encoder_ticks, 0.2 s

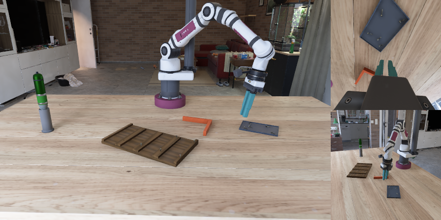R joints -44 50 77 -30 73 -70, 354 298 83, 1 -19 -98, 99 17 -2, 12. Camera 1231 17 410, -94 -3 -34, -3 100 0
1543,2611,2919,1711,2873,1249,12

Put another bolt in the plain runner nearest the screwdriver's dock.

1528,2601,2948,1846,2755,1281,22
